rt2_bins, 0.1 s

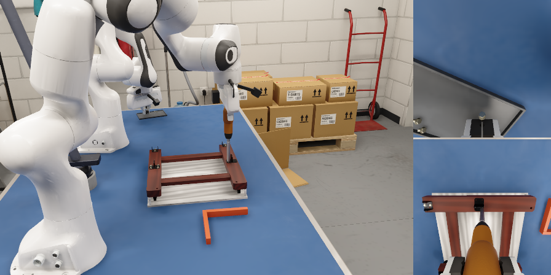R 510 -18 233, 2 -1 -100, 0 -100 1, 35. L 195 700 31, 0 -2 -100, -77 -64 1, 2. Camera 320 -1137 618, 9 92 -38, 99 -11 -3

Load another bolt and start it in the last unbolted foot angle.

0 128 128 128 128 128 128 255 139 118 133 120 126 123 255
